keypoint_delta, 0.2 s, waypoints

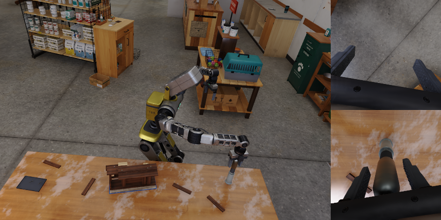R 540 1169 1056, 0 100 0, 97 0 22, 62. L 448 1046 1700, 0 100 1, -39 -1 92, 110. Base. Camera 1346, 4 58 81, 100 -8 0

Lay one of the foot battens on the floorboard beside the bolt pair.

R501478501499499499499500500 L500500500498500500501500501 B500500500
